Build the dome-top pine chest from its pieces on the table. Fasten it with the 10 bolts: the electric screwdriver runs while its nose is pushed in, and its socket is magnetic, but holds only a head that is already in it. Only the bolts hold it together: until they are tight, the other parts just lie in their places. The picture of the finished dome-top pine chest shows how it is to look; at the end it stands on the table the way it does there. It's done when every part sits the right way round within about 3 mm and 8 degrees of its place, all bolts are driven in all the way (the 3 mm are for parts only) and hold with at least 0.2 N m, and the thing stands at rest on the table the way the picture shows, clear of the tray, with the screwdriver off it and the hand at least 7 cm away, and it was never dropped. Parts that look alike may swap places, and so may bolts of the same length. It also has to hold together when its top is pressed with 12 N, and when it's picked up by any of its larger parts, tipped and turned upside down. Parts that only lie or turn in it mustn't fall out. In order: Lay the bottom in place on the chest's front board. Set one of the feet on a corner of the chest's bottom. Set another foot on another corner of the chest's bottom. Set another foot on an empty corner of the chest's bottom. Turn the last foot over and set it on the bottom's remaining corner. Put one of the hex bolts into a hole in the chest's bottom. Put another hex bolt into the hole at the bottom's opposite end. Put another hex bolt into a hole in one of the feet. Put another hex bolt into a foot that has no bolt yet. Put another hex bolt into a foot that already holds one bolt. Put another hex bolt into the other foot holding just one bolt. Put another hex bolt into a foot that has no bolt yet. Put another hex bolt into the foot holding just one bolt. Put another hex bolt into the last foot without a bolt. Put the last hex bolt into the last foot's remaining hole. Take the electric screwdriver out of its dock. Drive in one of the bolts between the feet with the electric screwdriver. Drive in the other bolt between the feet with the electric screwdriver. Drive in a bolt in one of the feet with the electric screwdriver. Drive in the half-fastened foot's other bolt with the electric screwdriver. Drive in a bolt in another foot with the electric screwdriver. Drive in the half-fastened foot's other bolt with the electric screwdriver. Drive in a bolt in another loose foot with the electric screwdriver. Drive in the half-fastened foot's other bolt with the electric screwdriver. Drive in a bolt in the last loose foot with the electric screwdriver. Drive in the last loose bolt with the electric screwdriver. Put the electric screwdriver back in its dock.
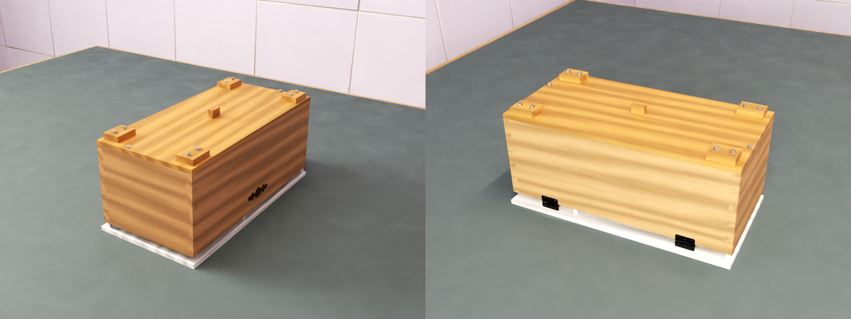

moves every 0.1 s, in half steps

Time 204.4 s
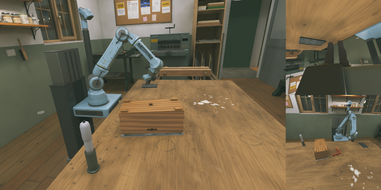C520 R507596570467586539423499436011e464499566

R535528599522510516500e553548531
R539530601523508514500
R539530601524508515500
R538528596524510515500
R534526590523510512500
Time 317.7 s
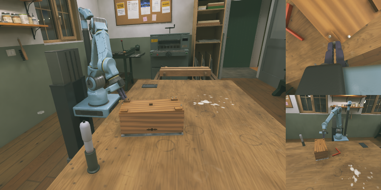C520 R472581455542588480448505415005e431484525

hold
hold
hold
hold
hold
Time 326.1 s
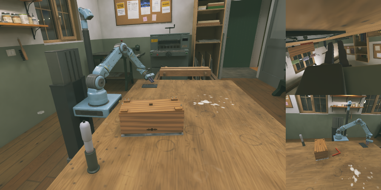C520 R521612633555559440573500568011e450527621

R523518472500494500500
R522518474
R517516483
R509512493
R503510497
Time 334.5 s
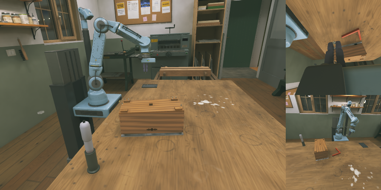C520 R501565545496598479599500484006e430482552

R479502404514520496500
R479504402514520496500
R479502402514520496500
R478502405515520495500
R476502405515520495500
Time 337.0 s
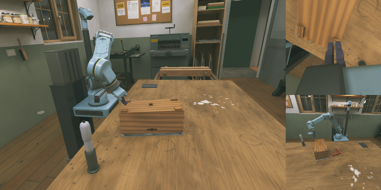C520 R476576424541589523548500412006e445505490

hold
R500500500500500500500
hold
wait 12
R500502500
R500512500
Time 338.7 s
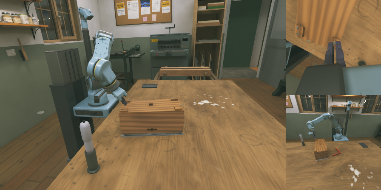C520 R476576424541589522548500412006e445505490

R498524499
R498522499
R498516499e510506497
R500512500
R500510500
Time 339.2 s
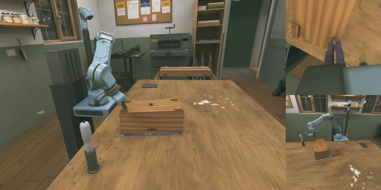C520 R475580424541589522548500412006e447507489

hold
hold
hold
hold
hold
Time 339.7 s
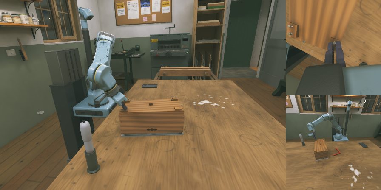C520 R475581424541589523548500412006e447507488

hold
hold
hold
hold
hold
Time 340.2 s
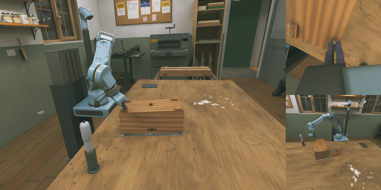C520 R475581424541589523548500412006e447507489

hold
hold
hold
hold
hold
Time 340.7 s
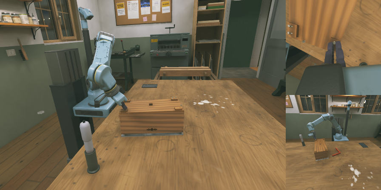C520 R475581424541589523548500412006e447507489

hold
hold
hold
hold
hold
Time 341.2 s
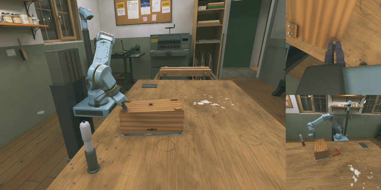C520 R475581424541589523548500412006e447507489

hold
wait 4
R500502500
R500506500500500500515
R500504500500500500505
R500502500
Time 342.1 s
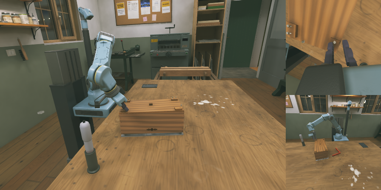C520 R475582424541589522548500412018e447507488

hold
hold
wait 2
R499498502
R499496504
R499482508
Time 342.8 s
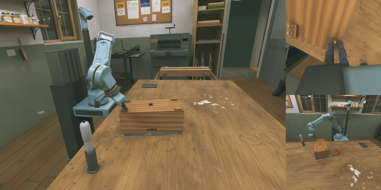C520 R475582425541589522548500413011e447507489

R501466515499498502500
R504468542495492507500
R506478572493486513500
R511480595491484514500
R511480601490484516500e495452592
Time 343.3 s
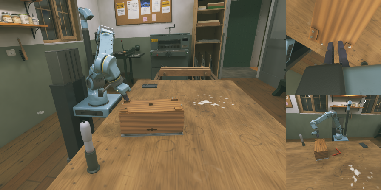C520 R477574439532592521556500417011e445497503

R510480605490482516500
R509482607488482515500
R507486602488482515500
R510490599488482515500
R510496597489484513500
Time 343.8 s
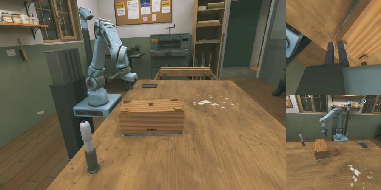C520 R479570467516598515569500427011e438486526

R509500601490484511500
R512502606490484511500
R514500605488484511500
R513502602488484511500
R515504603488484511500
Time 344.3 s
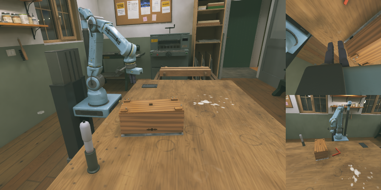C520 R482571496504600505579500439011e425480539

R514504600488484511500
R514504600488484511500
R512502598487486508500
R512500599487486508500
R512500599487484508500
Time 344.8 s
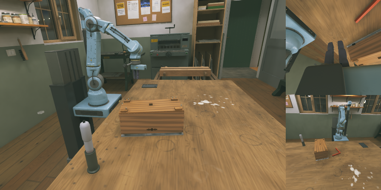C520 R485571521497600493586499449011e419479544

R515500601487484508500
R515498601487486508500
R514498598487486508500
R518498600485484507500
R521500598485484505500
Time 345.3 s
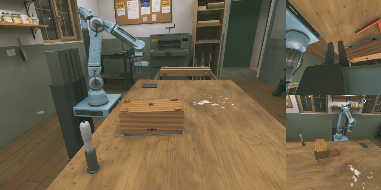C520 R489571551491597477593500464011e424480551

R518508600485484505500e540512548
R511518595483482507500
R509532594481480506500
R510542593480480503500
R510548593480480503500
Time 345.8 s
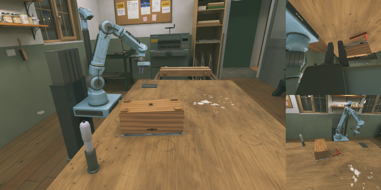C520 R493577577492591459598500481011e437485567

R509548590480480503500
R511546589478478503500
R512546591478478501500
R515548590478480501500
R516548588479480499500e524564593
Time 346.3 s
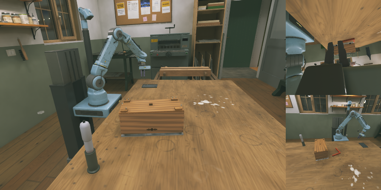C520 R496590602500580440600500501011e449498589

R515548590479478499500
R513542589479478499500
R516542586480480497500
R519544585480480495500
R518542583480480495500
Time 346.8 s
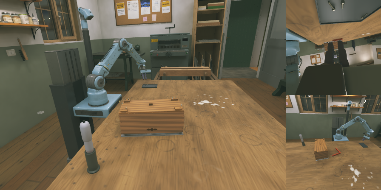C520 R500602627515567427598500521011e451519614

R513540577482482496500
R509536554489488496500
R507532528494494498500
R504520508
hold
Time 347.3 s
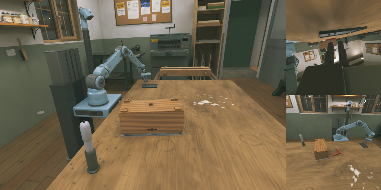C520 R503611639524559423595500530011e451534625

R500500500
hold
hold
hold
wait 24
R502502494
